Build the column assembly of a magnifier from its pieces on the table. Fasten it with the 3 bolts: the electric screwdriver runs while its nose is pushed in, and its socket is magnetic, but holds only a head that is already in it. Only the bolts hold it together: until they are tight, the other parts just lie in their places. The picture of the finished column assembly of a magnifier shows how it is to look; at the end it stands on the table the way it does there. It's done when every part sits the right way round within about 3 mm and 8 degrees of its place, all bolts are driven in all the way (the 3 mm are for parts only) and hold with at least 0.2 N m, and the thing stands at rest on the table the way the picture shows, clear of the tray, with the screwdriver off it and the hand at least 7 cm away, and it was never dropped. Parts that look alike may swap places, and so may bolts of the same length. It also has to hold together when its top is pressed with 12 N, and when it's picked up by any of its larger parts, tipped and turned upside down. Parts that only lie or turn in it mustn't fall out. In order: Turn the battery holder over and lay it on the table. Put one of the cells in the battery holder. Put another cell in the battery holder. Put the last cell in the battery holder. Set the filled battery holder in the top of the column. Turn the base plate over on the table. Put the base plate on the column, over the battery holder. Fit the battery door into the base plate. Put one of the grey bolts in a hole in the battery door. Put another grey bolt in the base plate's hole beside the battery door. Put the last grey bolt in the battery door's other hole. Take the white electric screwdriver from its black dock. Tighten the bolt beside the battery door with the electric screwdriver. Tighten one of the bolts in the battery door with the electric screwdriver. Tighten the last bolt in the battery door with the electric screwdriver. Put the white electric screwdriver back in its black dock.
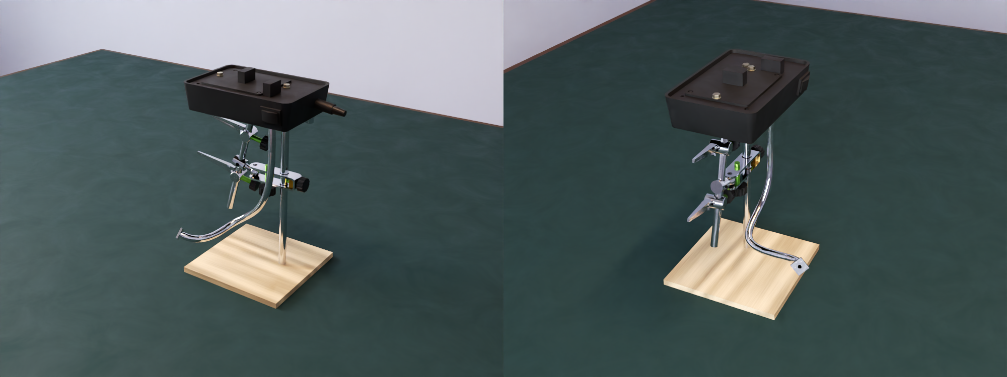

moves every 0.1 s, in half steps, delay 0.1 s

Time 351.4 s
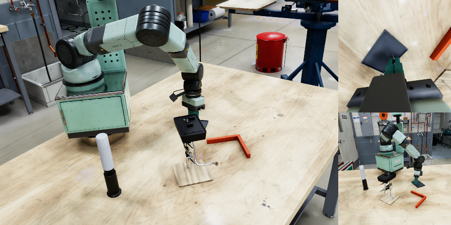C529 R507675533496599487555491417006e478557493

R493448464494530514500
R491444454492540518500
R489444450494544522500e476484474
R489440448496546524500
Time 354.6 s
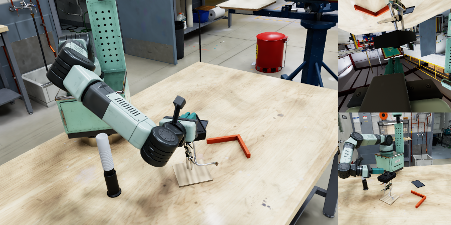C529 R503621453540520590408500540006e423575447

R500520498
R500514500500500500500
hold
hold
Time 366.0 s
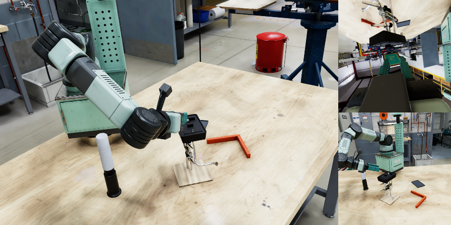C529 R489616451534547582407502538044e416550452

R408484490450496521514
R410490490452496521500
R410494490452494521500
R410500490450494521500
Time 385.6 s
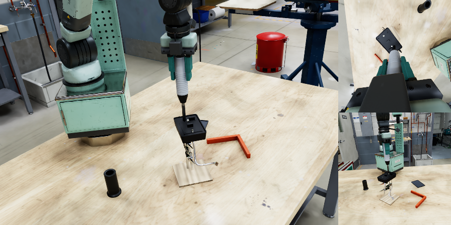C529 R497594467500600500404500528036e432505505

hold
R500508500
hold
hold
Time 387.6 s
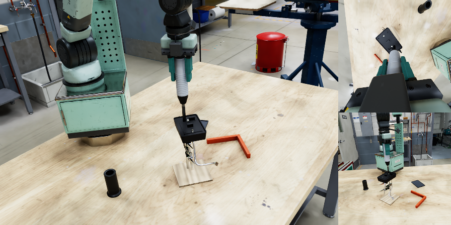C529 R497595467500600500404500527035e432505505

hold
hold
R500506500
hold
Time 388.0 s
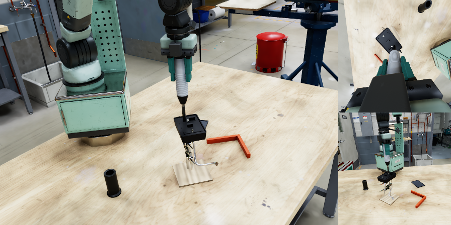C529 R497595467500600500404500528035e432505505

hold
hold
Re512500514
hold
hold
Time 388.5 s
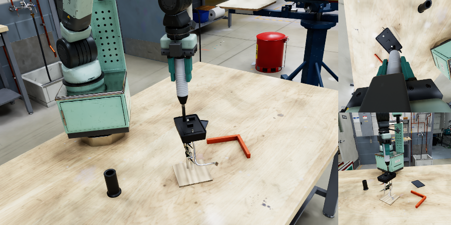C529 R497595467500600500404500528035e433505507

hold
hold
hold
hold
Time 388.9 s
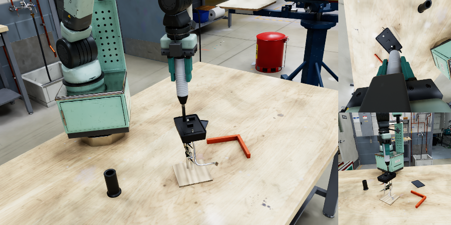C529 R497595467500600500404500528035e433505507

hold
hold
hold
hold
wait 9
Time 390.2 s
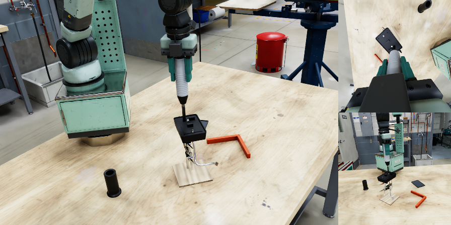C529 R497595467500600500404500528035e433505507

hold
hold
hold
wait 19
R500496500
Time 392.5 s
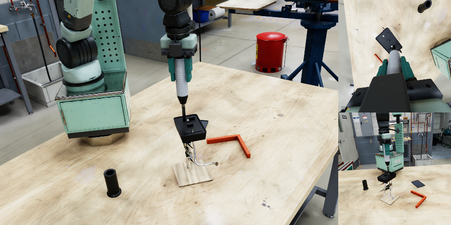C529 R497595467500600500404500528035e433505507

R500460500
R500432500
R502446496
R504486492
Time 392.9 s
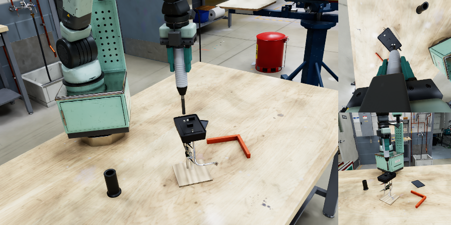C529 R497585467500600500404500528035e431503509

R506506488
R508510484
R506508486
R504502490
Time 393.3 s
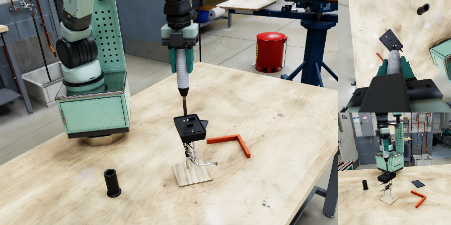C529 R499588464500600500404500528035e433505507

hold
hold
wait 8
R502500502
R502502506
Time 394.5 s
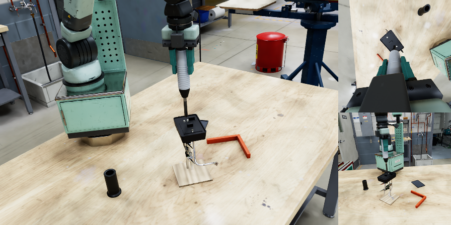C529 R499588464500600500404500528035e434505506

R504504510
R504506512
R504510510
R502510506
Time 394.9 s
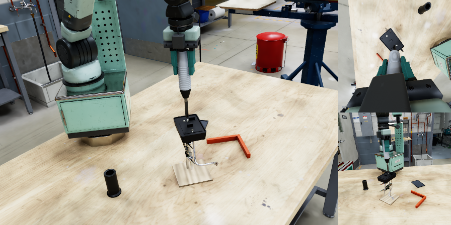C529 R500590466500600500404500528035e434505507

R500508502
R500504500
R500502500
hold
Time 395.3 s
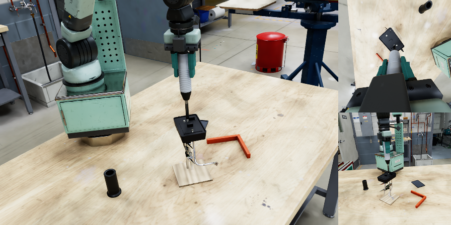C529 R500591466500600500404500528035e434505507

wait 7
R500498500
R500500500
R500502500
hold
R500500500
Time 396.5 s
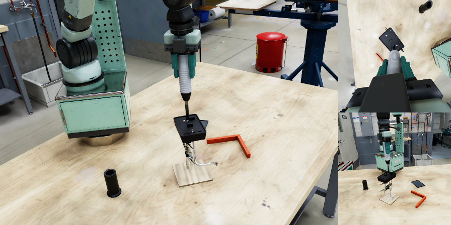C529 R500592466500600500404500528035e435505506

hold
hold
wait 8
R500498500
hold
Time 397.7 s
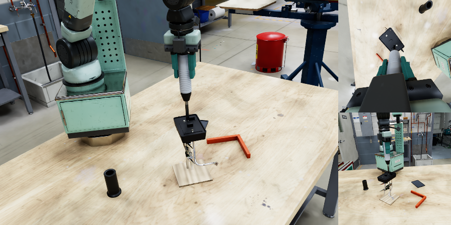C529 R500592466500600500404500528035e435505507

hold
hold
hold
hold
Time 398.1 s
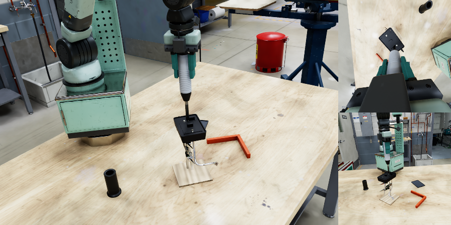C529 R500592466500600500404500528035e435505506

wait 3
R500500498
R500500494
R500500496
R502498500
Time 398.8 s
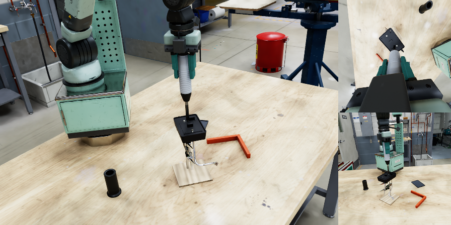C529 R500592466500600501404500528035e435506506

R502498502
R502498504
R500498504
R498500504
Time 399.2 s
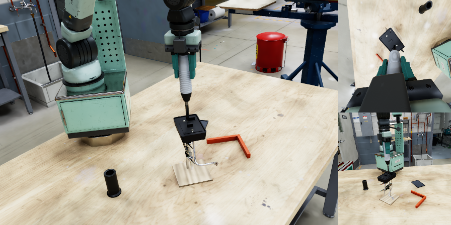C529 R500592466499600499404500528035e435505507

R496500502
R496500500
R496500498
R498500496
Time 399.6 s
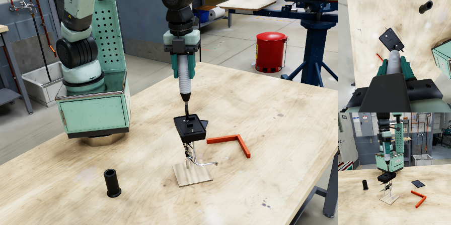C529 R499592466500600500404500528035e434505507

R502498496
R504500496
R502500500
hold
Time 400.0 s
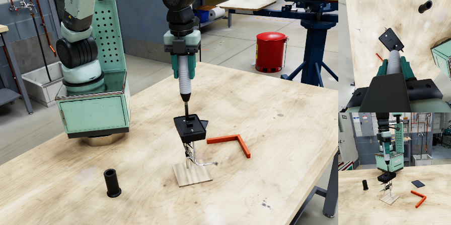C529 R500592466499600501404499528035e435506506

R500498502
hold
hold
hold
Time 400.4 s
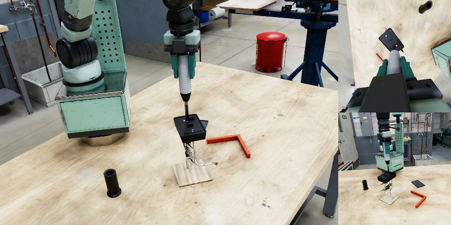C529 R500592466500600500404500528035e435505506

hold
R500500500
hold
hold
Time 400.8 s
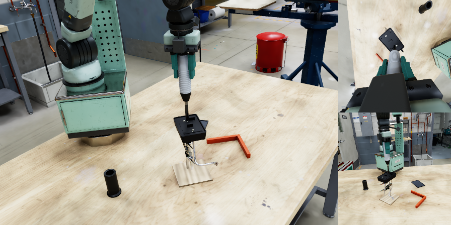C529 R500592466500600500404500528035e435505506

hold
hold
hold
hold
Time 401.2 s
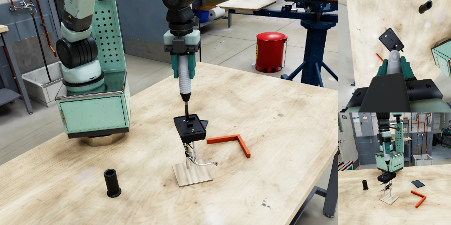C529 R500592466500600500404500528035e435505506

hold
hold
Re508500508
hold
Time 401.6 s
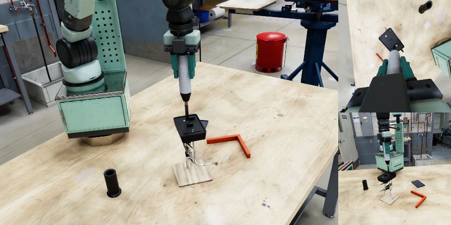C529 R500592466500600500404500528035e435505507

hold
hold
R500502498
R500504498
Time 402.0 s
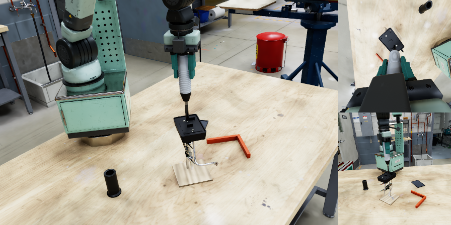C529 R500592466500600500404500528035e435505507

R500504498500500500500
R500504500
R500506500
hold
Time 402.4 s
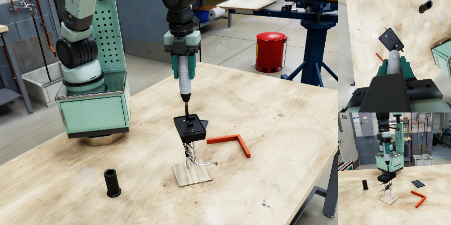C529 R500593466500600500404499528035e436505507

hold
hold
hold
hold
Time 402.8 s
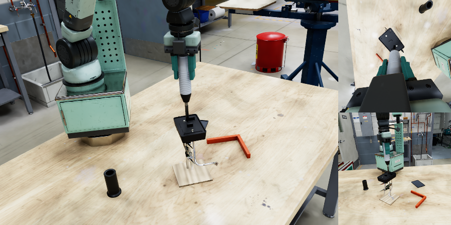C529 R500593466500600500404500528035e436505507

hold
hold
hold
hold
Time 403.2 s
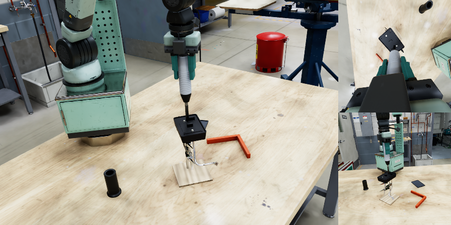C529 R500593466500600500404500528035e436505507

hold
hold
R500504500
R500506500
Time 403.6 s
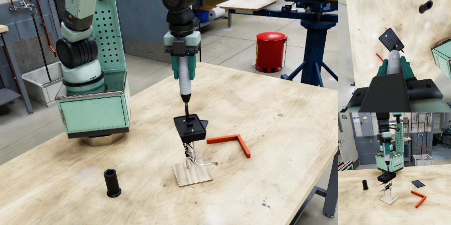C529 R500593466500600500404500528035e436506507

hold
hold
R500506500
hold
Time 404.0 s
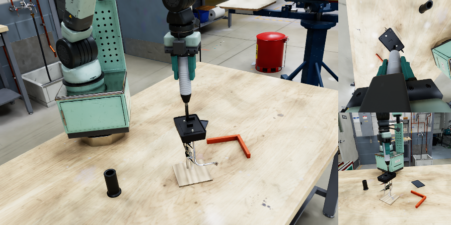C529 R500593466500600500404500528035e436506507

hold
hold
hold
R500506500
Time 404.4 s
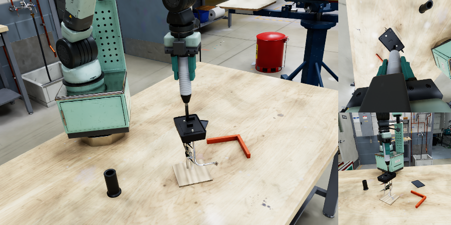C529 R500593466500600500404500528035e436506507

hold
hold
hold
R500506500
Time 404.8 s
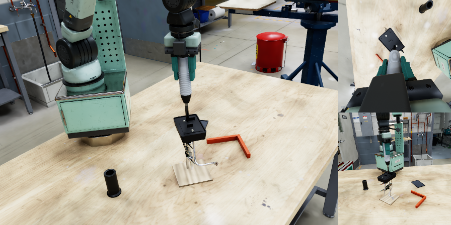C529 R500594466500600500404499528035e436506507

hold
hold
hold
R500506500
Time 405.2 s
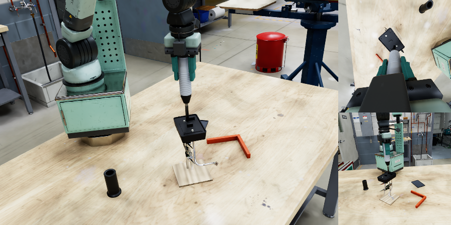C529 R500594466500600500404499528035e436506507

hold
hold
hold
R500506500
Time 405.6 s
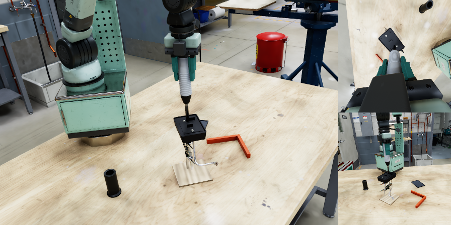C529 R500594466499600500404499528035e436506507

hold
hold
hold
hold
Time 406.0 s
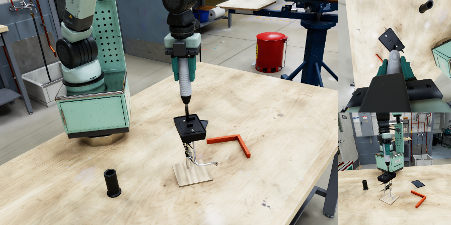C529 R500594466499600500404499528035e436506507

R500506500
hold
hold
hold
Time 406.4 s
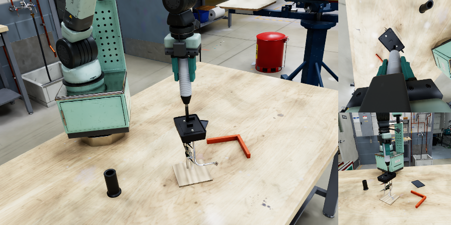C529 R500594466499600500404499528035e436506507

hold
R500506500
hold
hold
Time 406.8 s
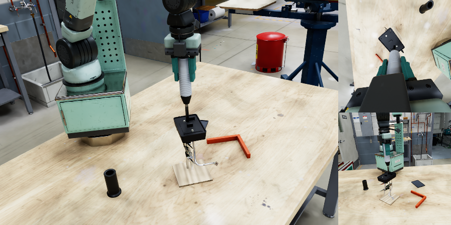C529 R500594466499600500404499528035e436506507

hold
hold
hold
hold
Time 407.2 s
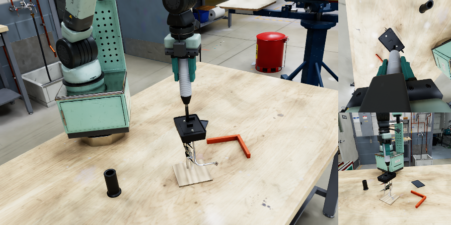C529 R500594466499600500404499528035e436506507

hold
hold
hold
hold
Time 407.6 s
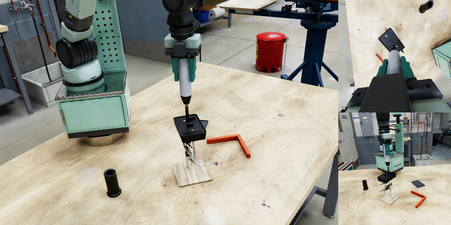C529 R500594466499600500404499528035e436506507

hold
hold
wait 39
R500490500
R500454500
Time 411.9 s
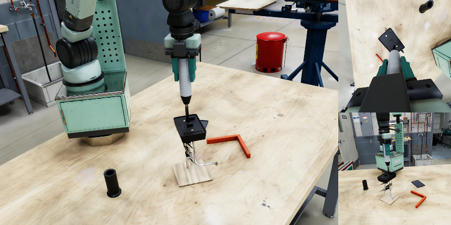C529 R500594466499600500404499528035e436506507

R500434498
R500452492
R502486482
R503502468
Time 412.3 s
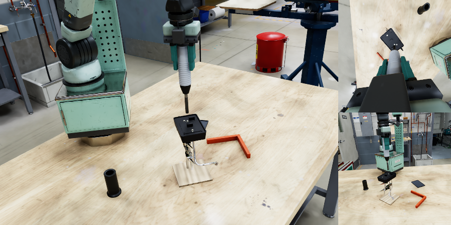C529 R500585465500600500404500528035e435505508

R503504460
R505504456
R505504458
R505504456
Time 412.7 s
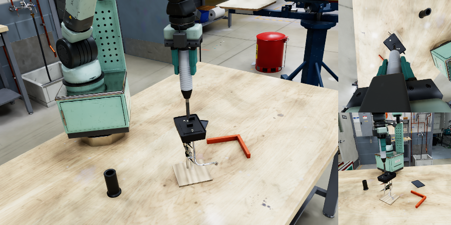C529 R501586456500600500404500528035e438508502

R505504462
R504502472
R502502484
hold
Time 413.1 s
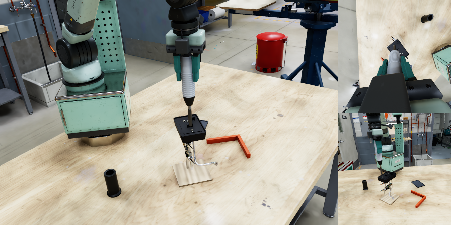C529 R502588449500600500404500528035e440511498

R500498498
hold
hold
hold
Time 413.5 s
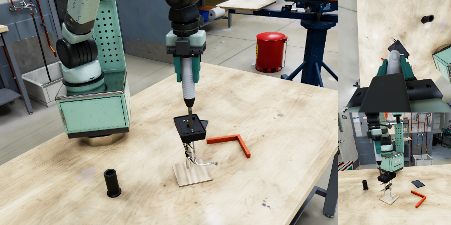C529 R502588448500600500404500528035e440511498

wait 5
R500498502
R502500504
R502504506
R502506510
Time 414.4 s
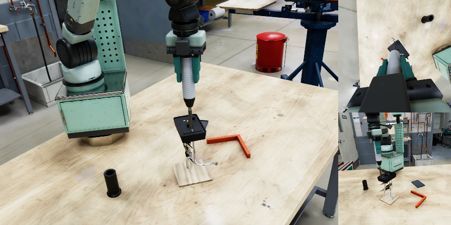C529 R502588449500600500404500528035e440511498

R502506510
R502508506
R502508502
R502506502
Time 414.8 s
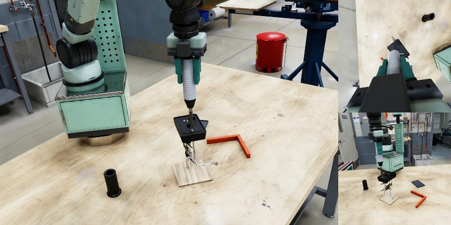C529 R502590450500600500404500528035e440511499

R500504500
hold
hold
hold
